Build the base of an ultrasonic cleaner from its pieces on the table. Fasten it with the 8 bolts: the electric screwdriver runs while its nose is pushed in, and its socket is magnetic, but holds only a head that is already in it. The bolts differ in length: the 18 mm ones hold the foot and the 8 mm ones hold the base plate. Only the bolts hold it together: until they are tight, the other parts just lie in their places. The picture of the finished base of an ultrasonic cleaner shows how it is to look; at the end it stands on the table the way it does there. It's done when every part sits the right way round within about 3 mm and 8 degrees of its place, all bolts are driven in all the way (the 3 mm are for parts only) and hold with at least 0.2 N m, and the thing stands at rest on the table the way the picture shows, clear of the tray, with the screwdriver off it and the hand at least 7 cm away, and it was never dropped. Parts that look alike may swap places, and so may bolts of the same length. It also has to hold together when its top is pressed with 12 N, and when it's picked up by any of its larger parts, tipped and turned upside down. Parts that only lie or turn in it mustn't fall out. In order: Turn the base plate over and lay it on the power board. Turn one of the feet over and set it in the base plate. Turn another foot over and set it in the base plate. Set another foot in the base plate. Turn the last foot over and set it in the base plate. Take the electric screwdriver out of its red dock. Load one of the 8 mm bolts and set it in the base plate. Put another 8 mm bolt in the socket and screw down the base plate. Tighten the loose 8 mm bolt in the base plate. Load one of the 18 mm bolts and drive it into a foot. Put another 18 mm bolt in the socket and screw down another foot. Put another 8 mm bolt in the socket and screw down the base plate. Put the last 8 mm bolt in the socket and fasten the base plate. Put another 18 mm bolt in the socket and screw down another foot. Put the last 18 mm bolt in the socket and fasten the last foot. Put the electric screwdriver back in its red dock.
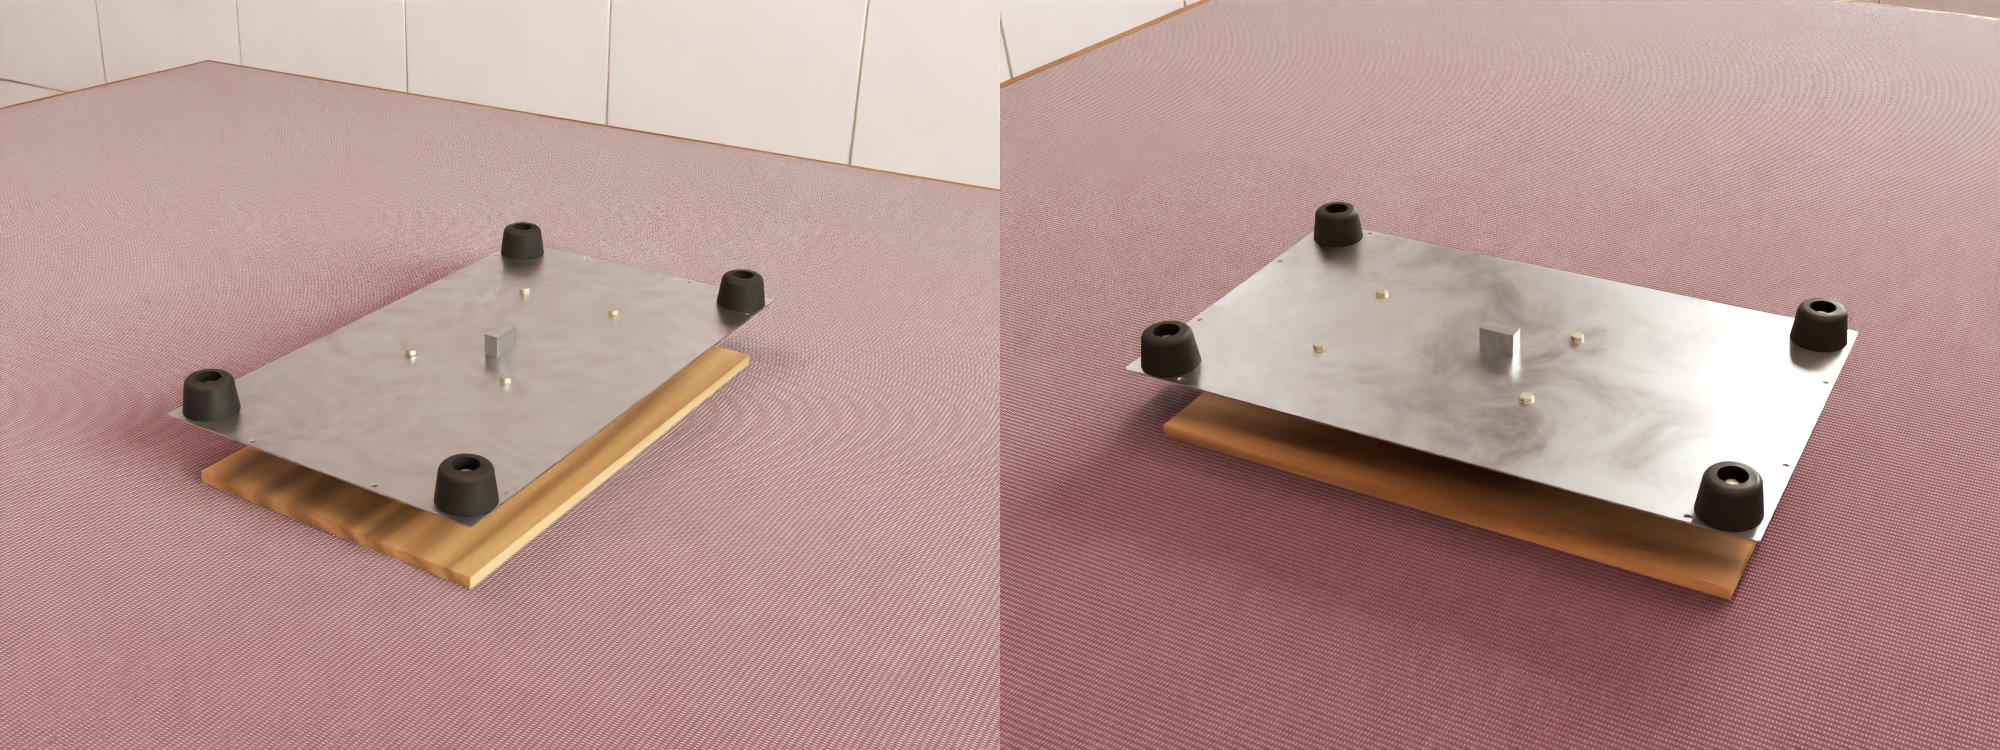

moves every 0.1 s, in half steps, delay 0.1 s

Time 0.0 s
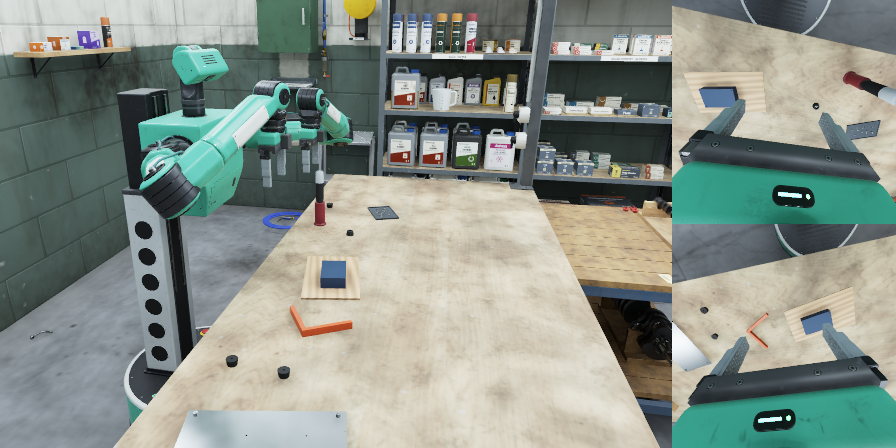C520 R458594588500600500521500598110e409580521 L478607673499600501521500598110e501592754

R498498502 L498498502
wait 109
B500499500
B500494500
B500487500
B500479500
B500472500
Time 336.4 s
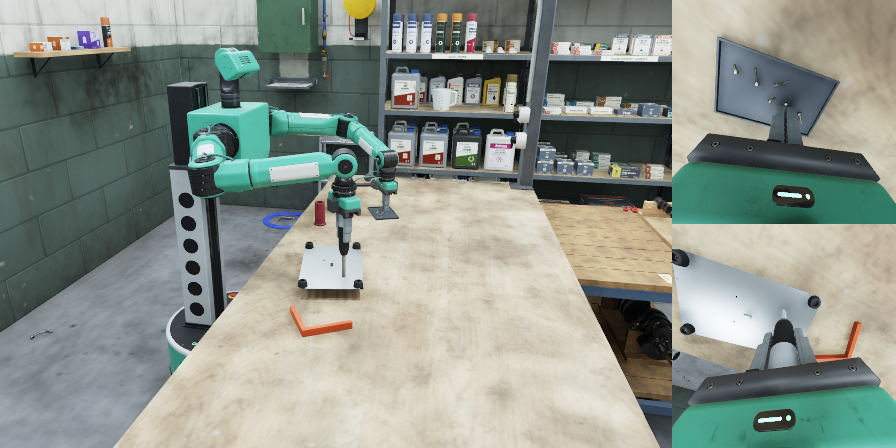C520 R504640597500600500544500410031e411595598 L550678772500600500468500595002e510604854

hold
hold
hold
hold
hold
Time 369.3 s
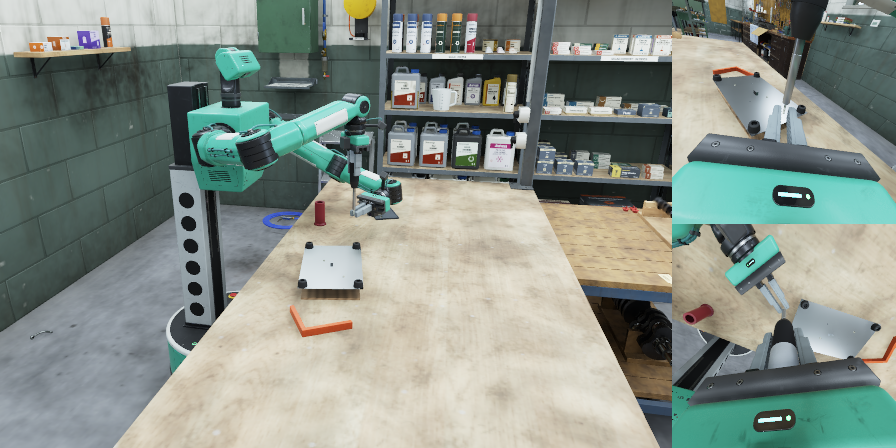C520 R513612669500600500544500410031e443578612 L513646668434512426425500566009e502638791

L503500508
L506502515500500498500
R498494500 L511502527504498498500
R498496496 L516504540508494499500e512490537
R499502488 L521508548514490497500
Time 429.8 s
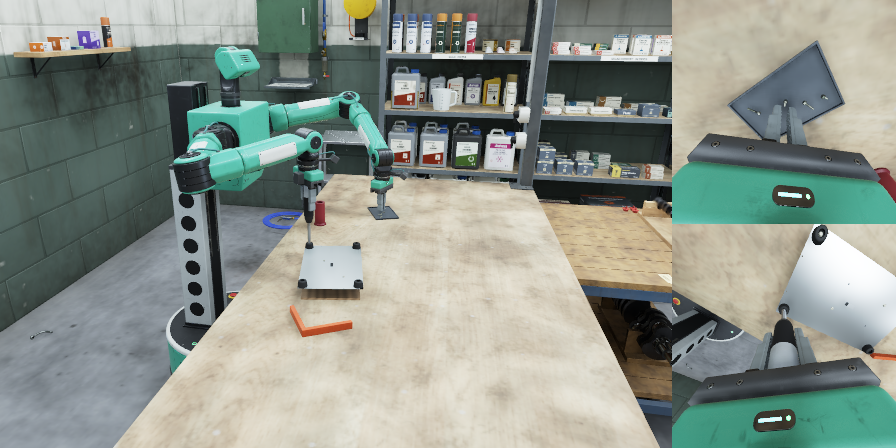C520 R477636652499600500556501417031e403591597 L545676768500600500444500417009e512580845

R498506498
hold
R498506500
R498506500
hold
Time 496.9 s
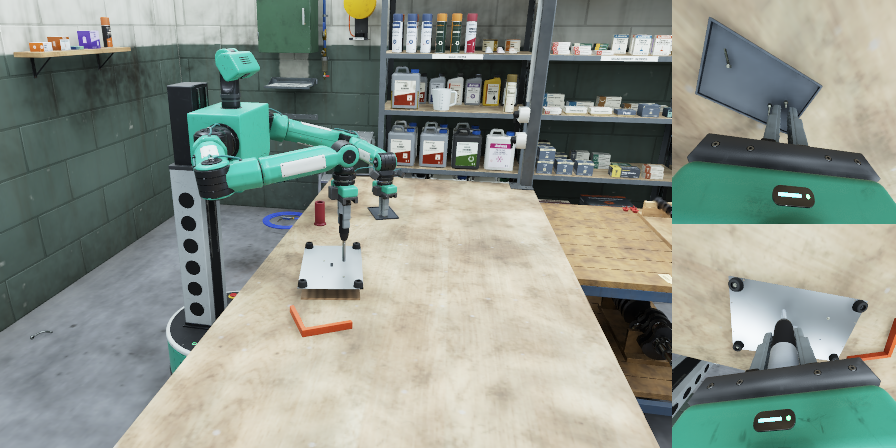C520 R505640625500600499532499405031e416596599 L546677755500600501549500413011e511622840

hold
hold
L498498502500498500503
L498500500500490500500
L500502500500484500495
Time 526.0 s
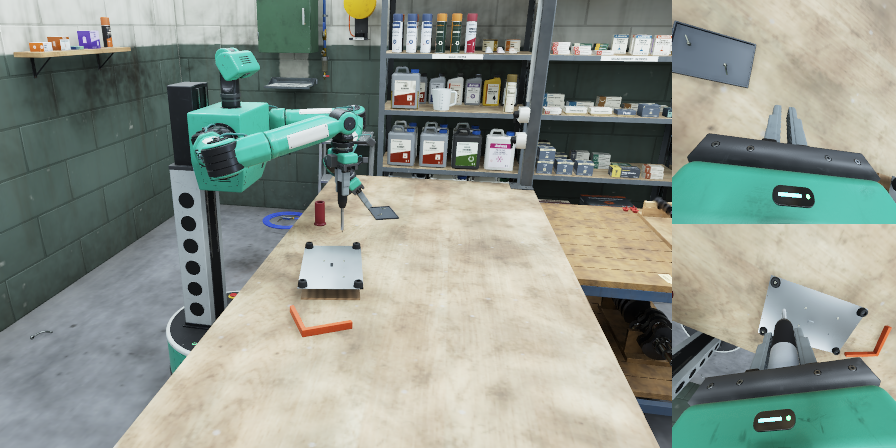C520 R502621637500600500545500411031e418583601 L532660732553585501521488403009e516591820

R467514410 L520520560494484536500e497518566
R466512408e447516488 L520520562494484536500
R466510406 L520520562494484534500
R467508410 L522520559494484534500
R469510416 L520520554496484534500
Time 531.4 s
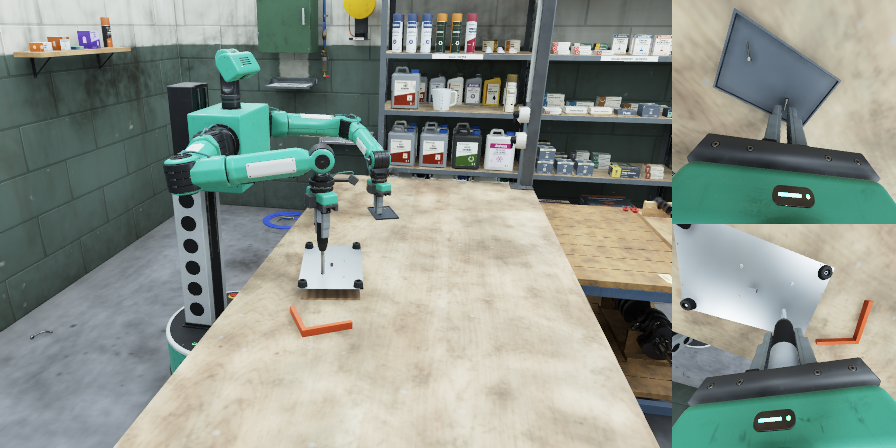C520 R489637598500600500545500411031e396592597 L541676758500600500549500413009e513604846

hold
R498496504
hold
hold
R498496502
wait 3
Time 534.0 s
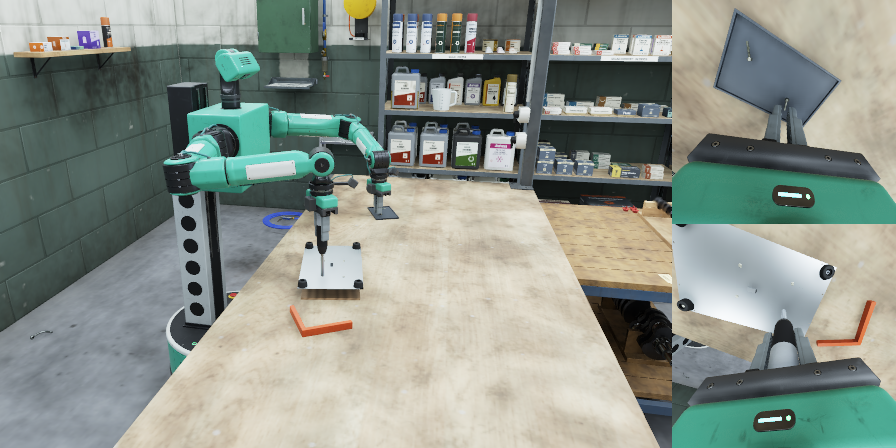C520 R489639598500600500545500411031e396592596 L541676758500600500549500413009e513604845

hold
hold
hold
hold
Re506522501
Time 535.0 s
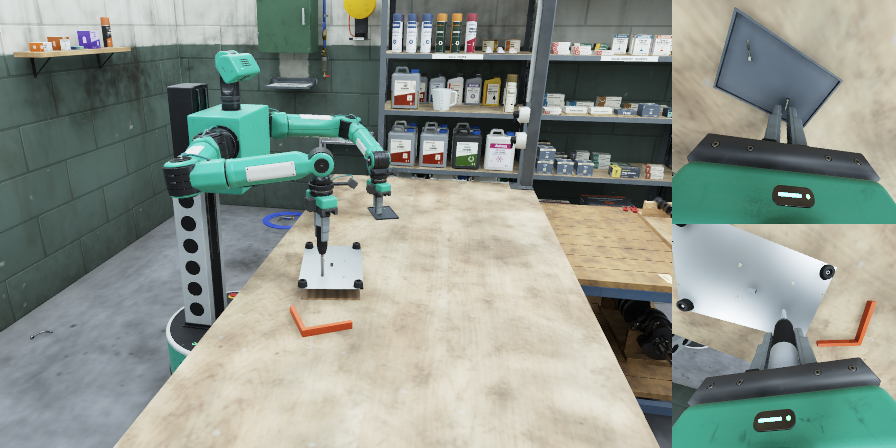C520 R489639598500600500545500411031e396594596 L541675758500600500550500413009e513604845

hold
hold
R498506502
hold
hold
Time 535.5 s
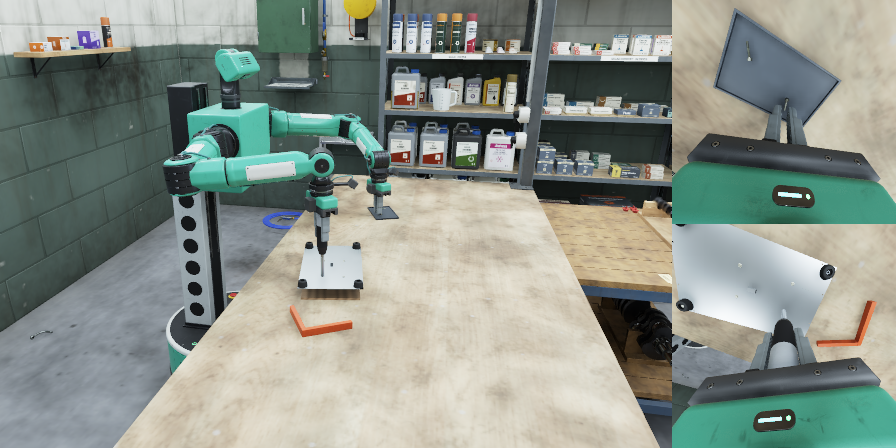C520 R489640598500600500545500411031e396593596 L541676758500600500549500413009e513603845

R498506502
hold
hold
R498506502
hold
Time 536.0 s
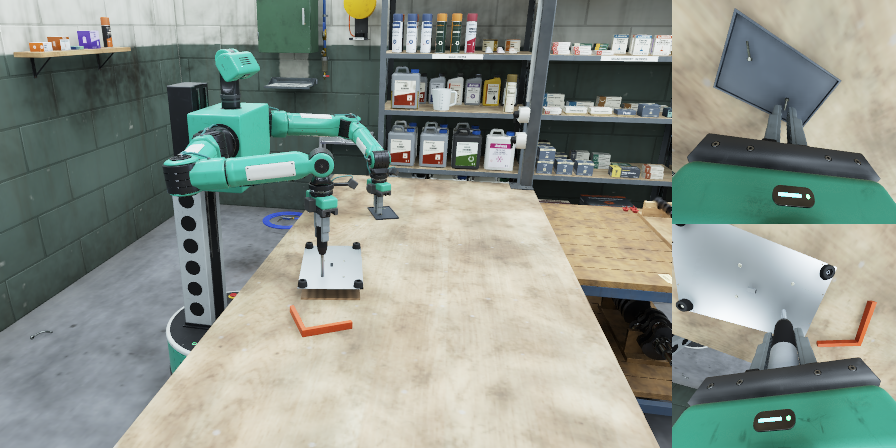C520 R489640598500600500545500411031e395593596 L541676758500600500549500413009e513603845

hold
R498506502
hold
R498506502
hold
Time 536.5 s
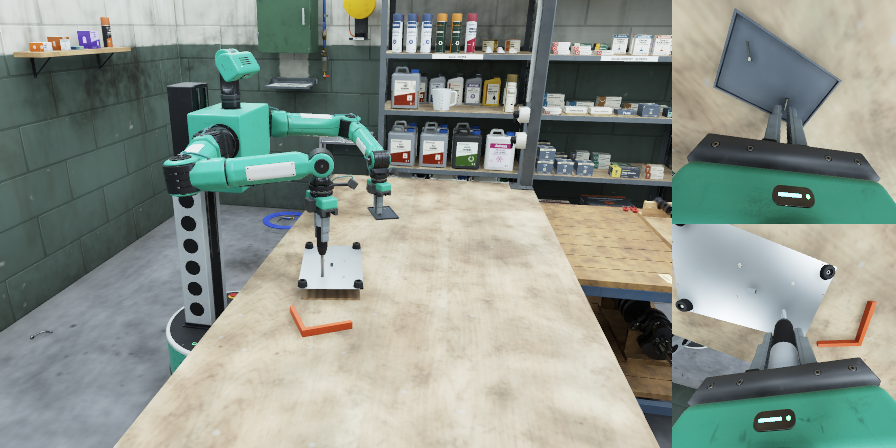C520 R489640598500600499545499411031e395593596 L541676758500600500549500413009e513603845

R498508502
hold
hold
L500500500
L500504500
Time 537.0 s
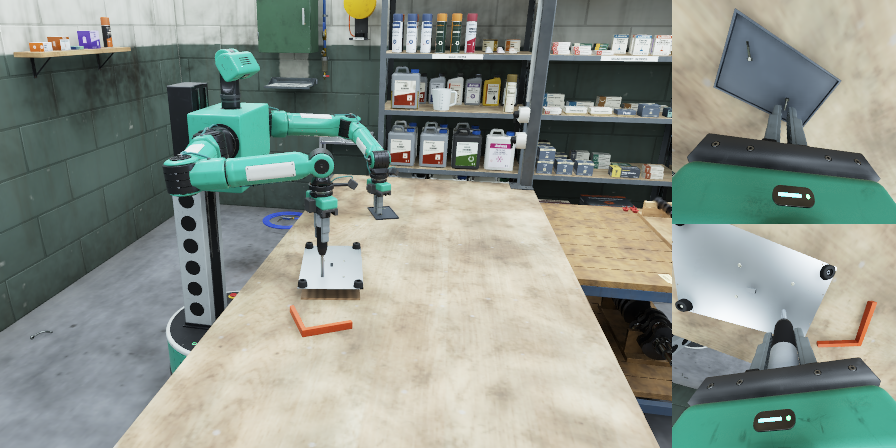C520 R489640598500600499545499411031e395593596 L541676758500600500550500413009e513603845

L500508500
L500510502
L500510502
L500508502
hold
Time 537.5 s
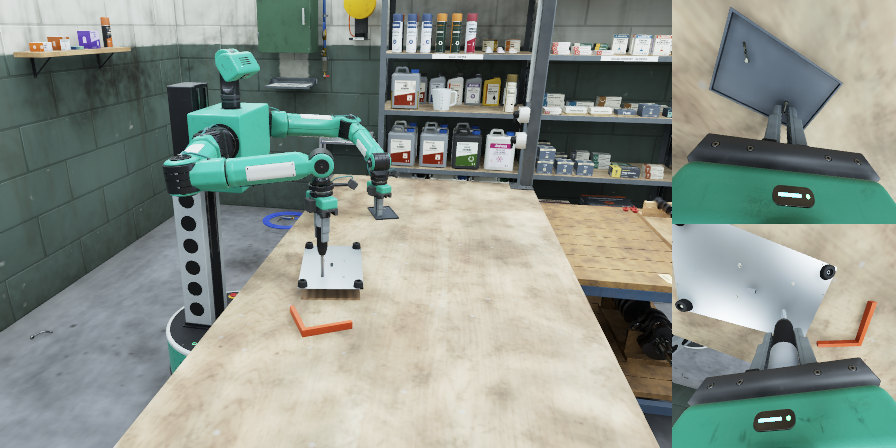C520 R489640598500600499545499411031e395593596 L541678758500600500550500413009e513604845

hold
L498500500500500500503
L498500500500500500503
L500500502500500500494
hold
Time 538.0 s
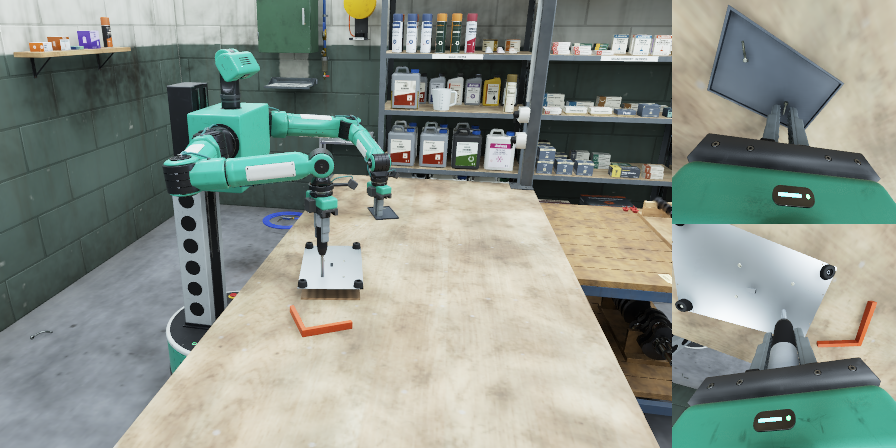C520 R489640598500600499545499411031e395593596 L541678758500600500550500413012e513605845

hold
hold
L498498502500500500495
hold
hold
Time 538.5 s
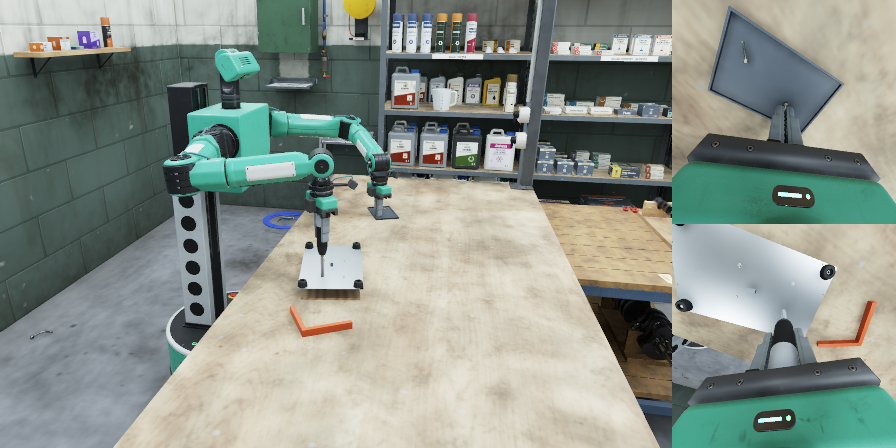C520 R489640598500600499545499411031e395593596 L541678758500600500550500413002e513605845

hold
hold
hold
hold
hold
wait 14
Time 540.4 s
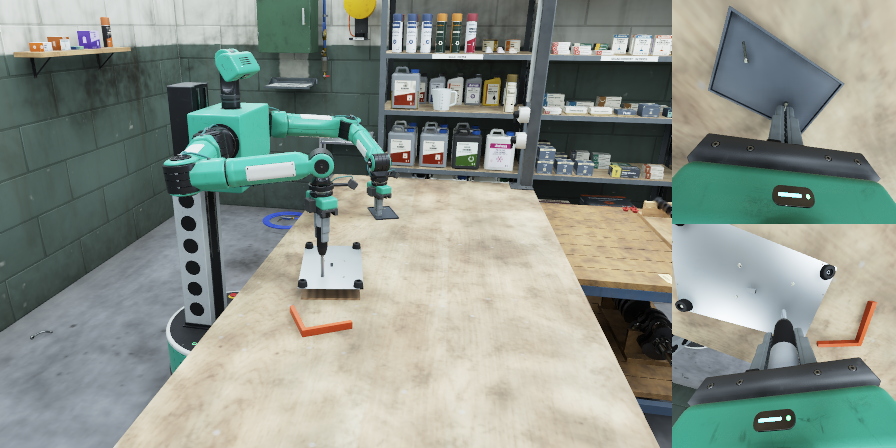C520 R489640598500600499545499411031e395593596 L541678758500600500550500413002e513605845

hold
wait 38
L500496500
L500490500
R498494502 L500482500500500498500
R498470500 L498474496501502494500
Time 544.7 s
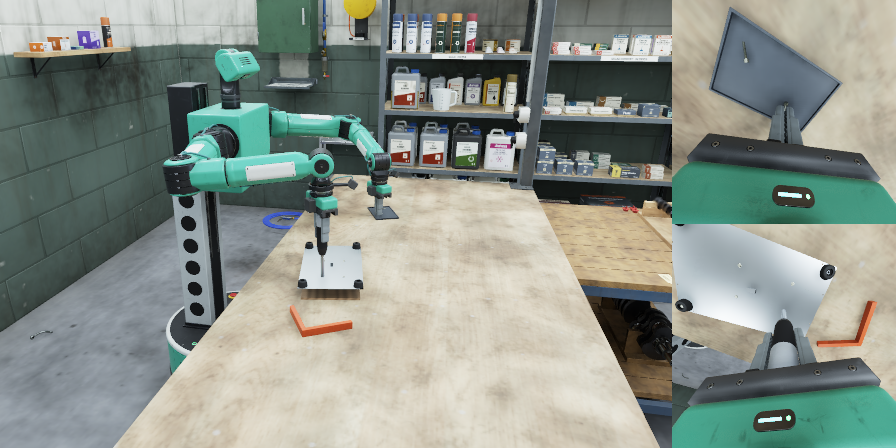C520 R489640598500600499545500411031e395593596 L541677758500600500550500413002e513604845

R499450506 L495470487501504490500
R504440517 L490470477502506484500
R510444535 L487474466503510476500
R517458552 L486478458503512470500
R521468567 L485480454505514468500
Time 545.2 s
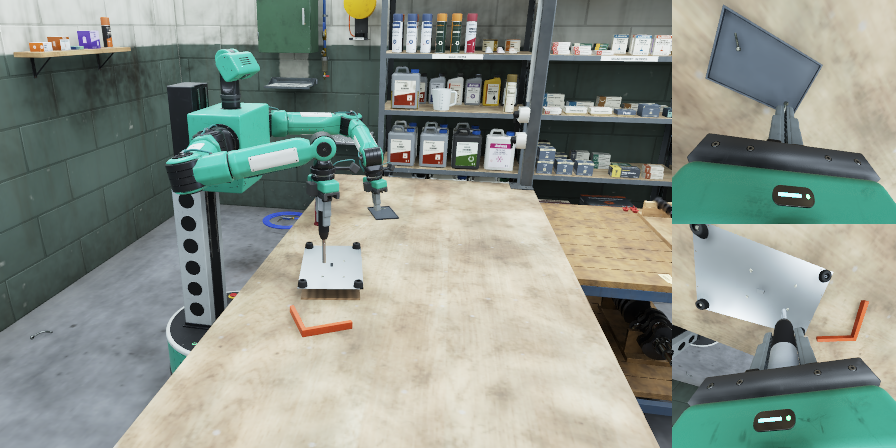C520 R490628602500600500545500411031e398591597 L540670752515599502544495410002e514600842

R524472575 L483482454505514468500
R526472581 L485482454503512468500
R525476583e545482509 L485482452504512466500
R526476581 L485482450504514466500e505480436
R526472581 L483482448506514466500
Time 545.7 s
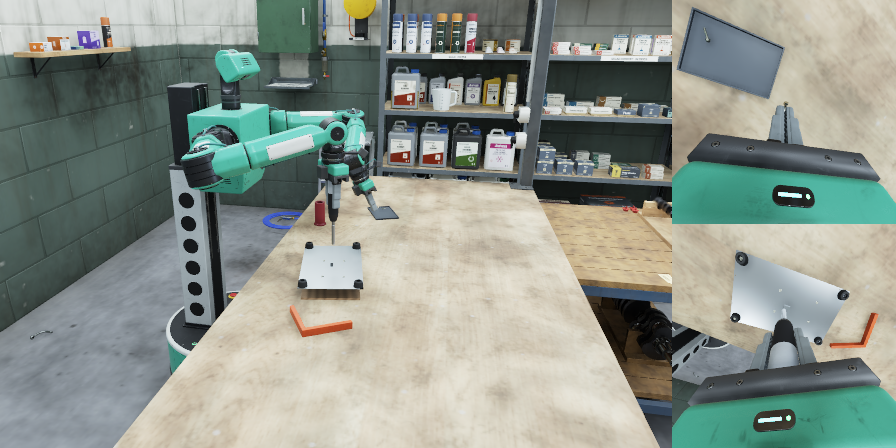C520 R497622622500600499545499411031e408588598 L536666738544590503530488405002e516596829

R528472581 L483480448505512468500
R528476581 L483482450503514468500
R526476581 L485480452503514468500
R523476583 L483478452504514466500
R524476581 L481474450506512466500
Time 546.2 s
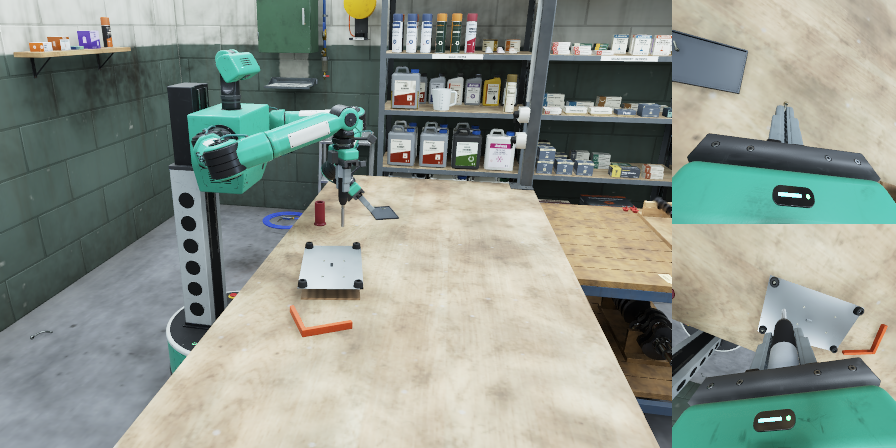C520 R504616644500600499545500411031e422583602 L533661724569572499514486402002e516591812

R526476581 L477472447505512468500e486482424
R526478581 L477472447503514468500
R527480583 L478474445504514466500
R527480585 L480474446504514466500
R527478583 L479474448506512466500
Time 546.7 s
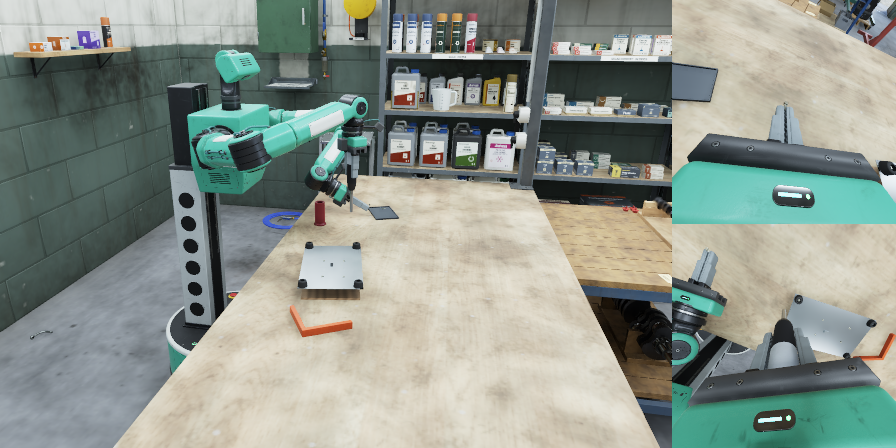C520 R512611665500600499545500411031e438579610 L527655709587548493497489401002e512587792

R526476579e556476540 L479476450505512468500
R526476579 L477478449503514468500
R522482575 L479478454503514470500
R520492562 L480478458503512472500
R513500544 L486480464502508478500
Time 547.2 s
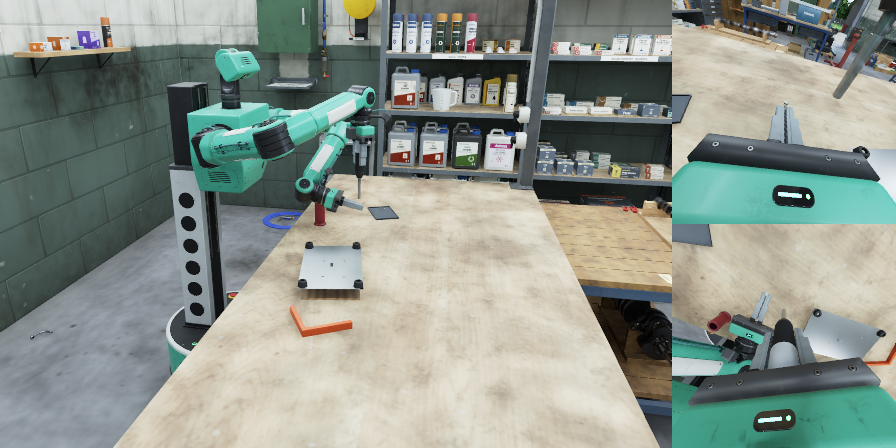C520 R519607686500600499545500411031e454573622 L523649695596522483483496401002e506585775

R507508525 L490486477502506484500
R503512512 L493492489503504490500
R499510508 L496496498
R499504506
hold
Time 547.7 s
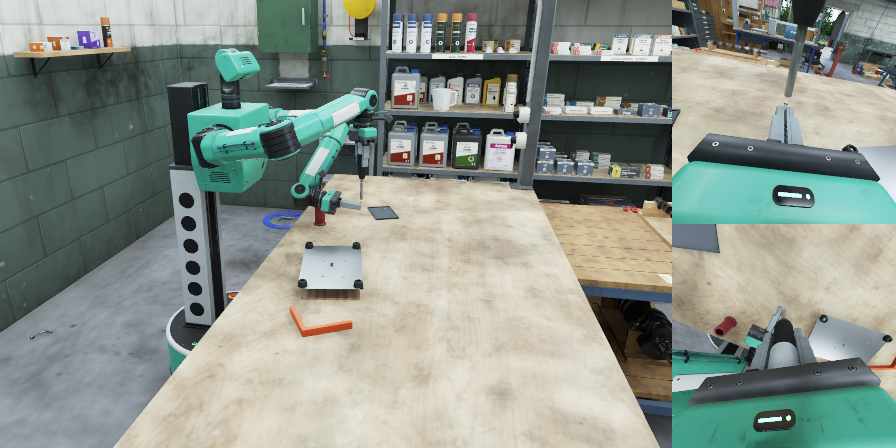C520 R521610690500600500545500411031e458574625 L521646691597512480479501402002e502584768

hold
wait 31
R498498504
R496500504
R496502504
R498502502
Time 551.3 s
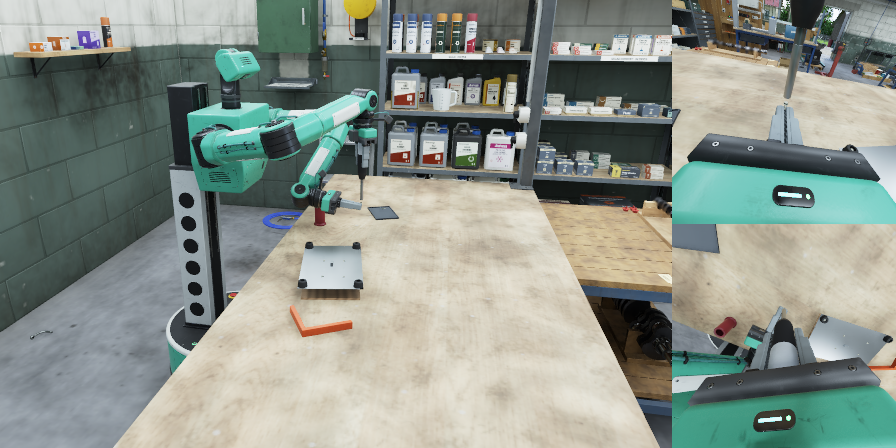C520 R521610691500600500545500411031e458574625 L521646691597512480479500402002e502584768

R498504502
R498504504
R495502506
R491498505
R494498501 L498496502
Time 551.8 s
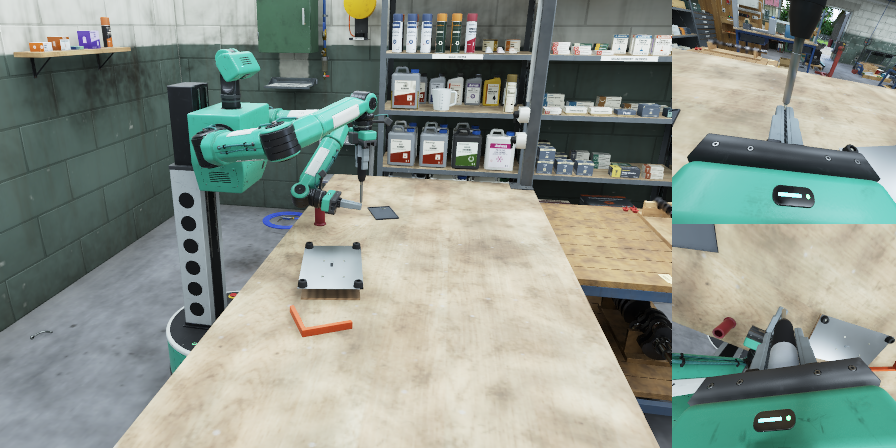C520 R520612691500600499545500411031e458575625 L521647691597512480479500402002e502584768

R500498496
R506498497
R508500505
R501500512
R493500511
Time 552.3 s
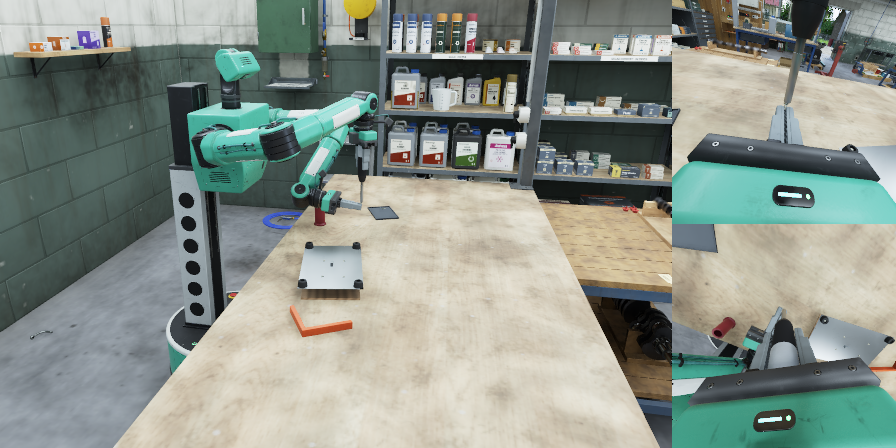C520 R521612690499600500545500411031e458575625 L521647691597513480479501402002e502584768

R489500505
R492500495
R499500494
R504500498
R506498505
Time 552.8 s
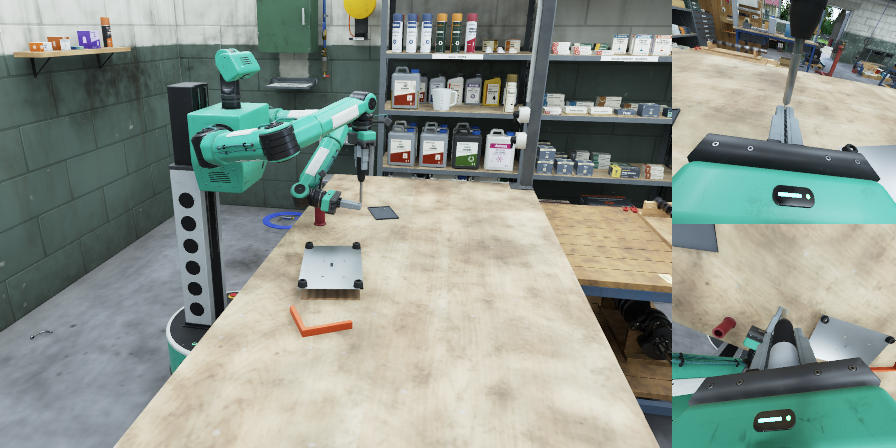C520 R520612690500600500545500411031e457575624 L521647690597513479479501402002e502584768

R501498508
R497498508
R494498503
R494498499
hold
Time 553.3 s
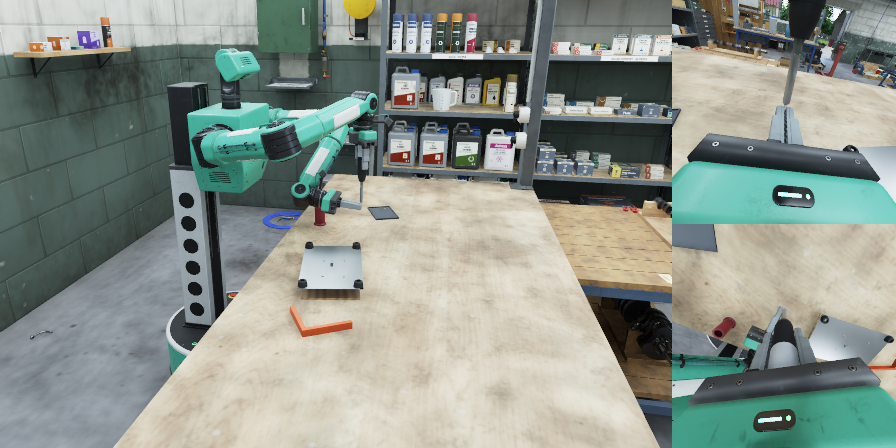C520 R520612691500600499545499411031e458575625 L521646691597513480479500402002e502584768

R500498502
hold
hold
hold
hold
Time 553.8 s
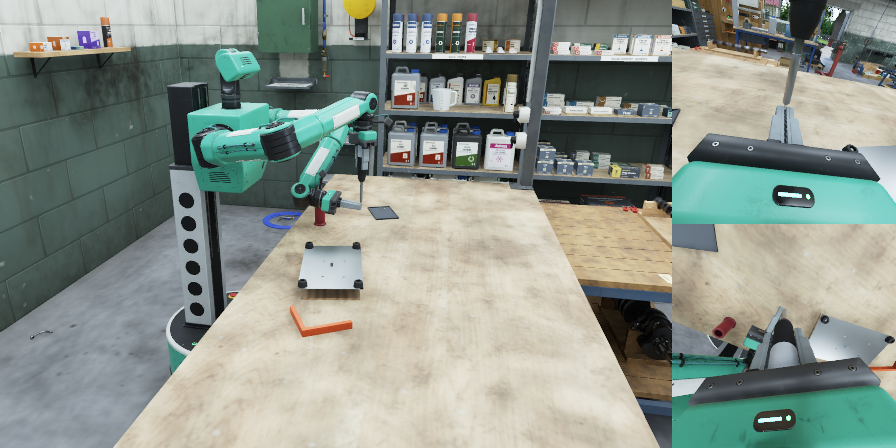C520 R520612690500600500545500411031e458575625 L521646691597513480479500402002e502584768

hold
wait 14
R498496502500494498500
R498496502500484498500
R498496502500462500500
R498496502500430500500e502506500
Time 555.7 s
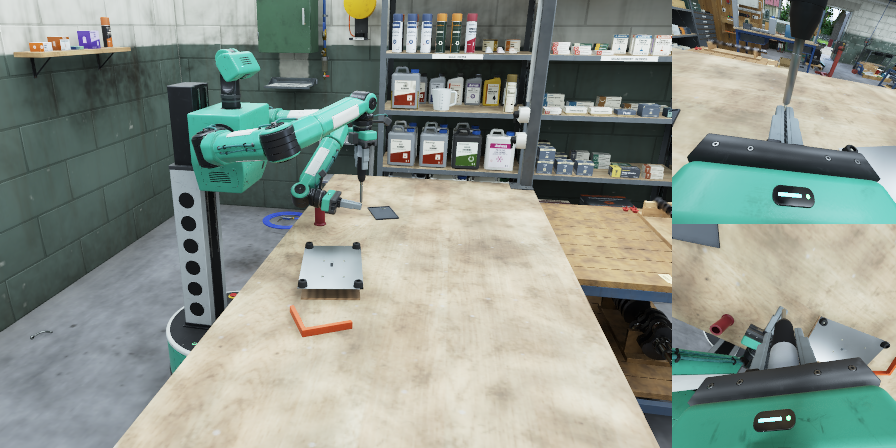C520 R520612690500600500553500415031e458576625 L521646691597512480479500402002e502584768

R498496504500406500500
R500496502500398500500
R500496502500396500500
R498498502502398500500e502512500
R498496502500436498500 Le498498498
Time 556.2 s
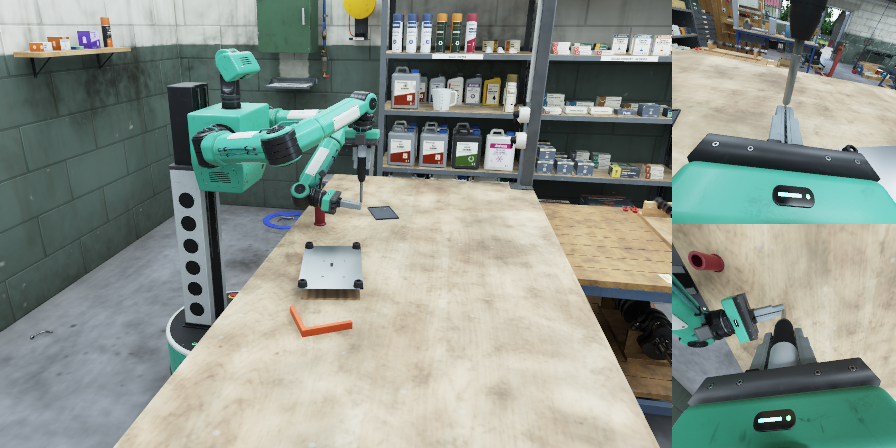C520 R521612690500600500599500486031e459578625 L521646691597512480479500402001e502584768

R498496504500516500500
R498496504500578500500
R498498504500600500500
R500496504500604500500
R498496504500604500500
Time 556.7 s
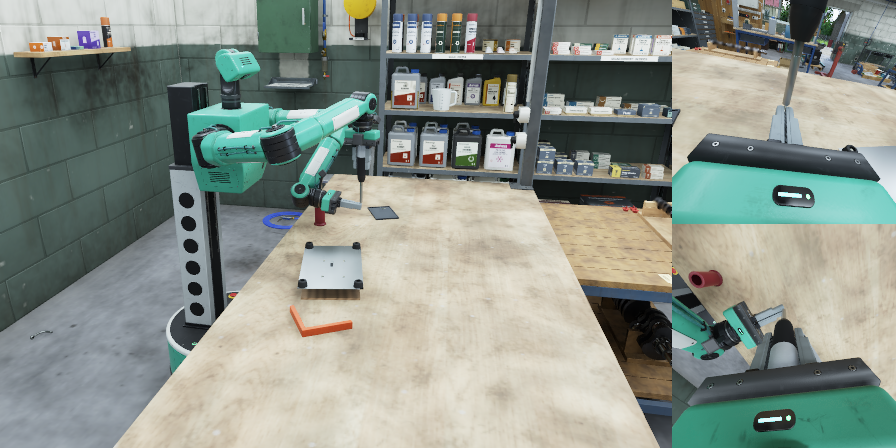C520 R520612690500600500587500450031e458577625 L521646691597512480479500402001e502584768

R498496504500586498500
R498496502500552498500e496490500
R498498502
R500498504500492498500
R500498504500482498500
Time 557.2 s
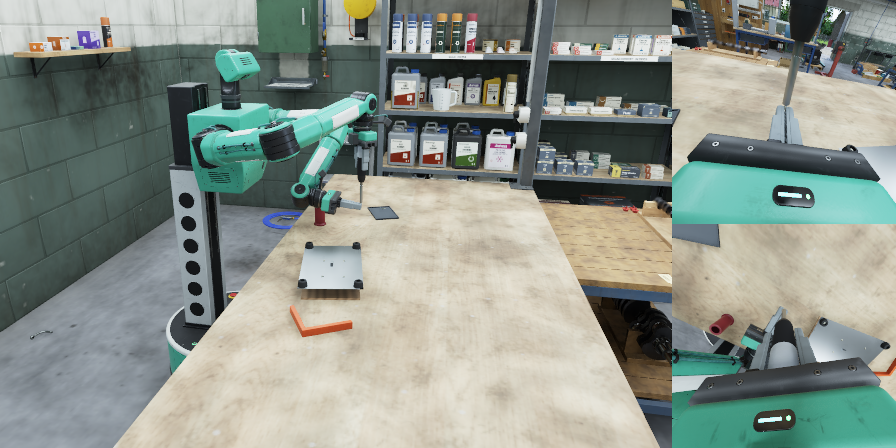C520 R520613690500600500553500415031e457575625 L521646691597512480479500402001e502584768

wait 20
R500496504
R500494504
hold
R498494504500500498500
hold
hold
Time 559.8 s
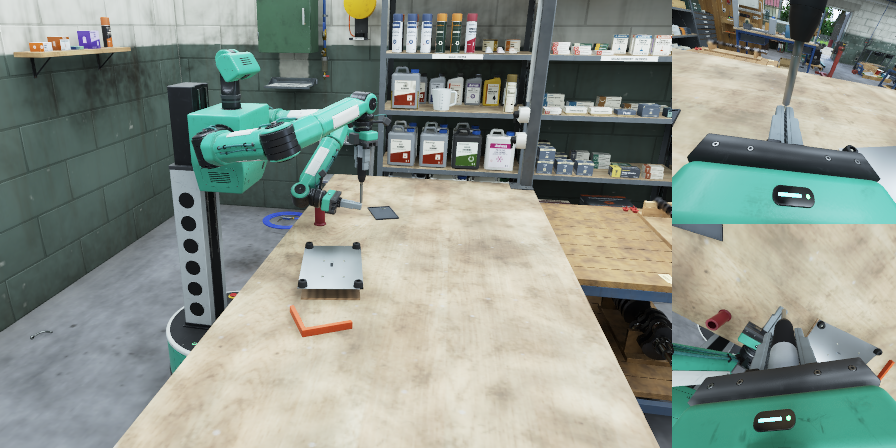C520 R520612691500600499557499418031e458575625 L521646691597512480480500402002e502584768

hold
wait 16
R498494502
hold
hold
R498494504
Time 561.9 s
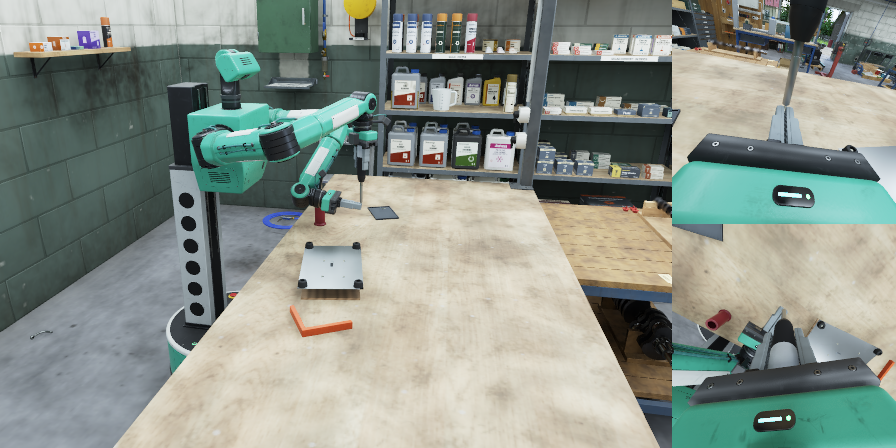C520 R520612690500600500557500418031e457575625 L521646691597512480479500402002e502584768

hold
hold
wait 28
L500500502500500500515
L500500502500500500508
hold
